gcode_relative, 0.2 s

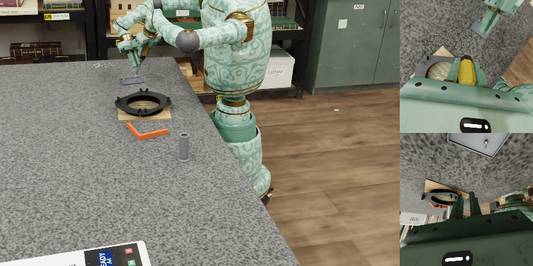R 481 -148 118, -22 55 -81, -78 -59 -19, 15. L 468 21 238, 18 -46 -87, -89 -46 6, 29. Base. Camera 816 2150 975, -25 -84 -47, -96 27 4

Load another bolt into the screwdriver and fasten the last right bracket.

T1 G91 G1 X-1.4 Y-4.9 Z-4.7 A-0.8 B-7.8 C11.2 S14.9
T2 G91 G1 X31.8 Y24.8 Z2.0 A6.7 B2.4 C0.0 S19.0
